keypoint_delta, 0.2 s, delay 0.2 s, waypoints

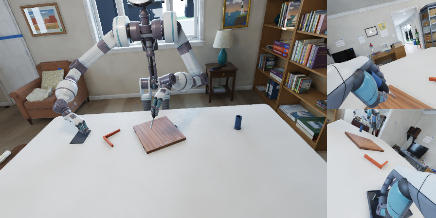R -645 744 1066, 16 99 -3, 79 -15 -60, 0, tips 24 43 134, 27 73 135, 9 54 92. L -103 582 1004, -33 88 -34, 6 38 92, 21, tips 21 -37 153, 33 -81 155, 9 -76 154. Base. Camera 760, -4 49 87, 100 9 0

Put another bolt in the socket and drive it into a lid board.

R500510502t501500499i500500500m500500500 L500498499500496488502508516t506468488i497524492m500507497 B500500500
